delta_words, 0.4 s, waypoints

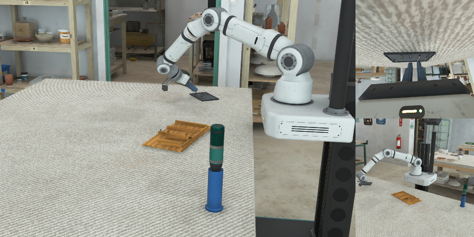R 90 530 2214, 68 62 39, -51 2 86, 11. Base. Camera 1335, 0 30 95, 100 -1 0

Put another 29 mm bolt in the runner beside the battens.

R right 3 down 14 away 19 tipaway 2 tipright 2 B500500500
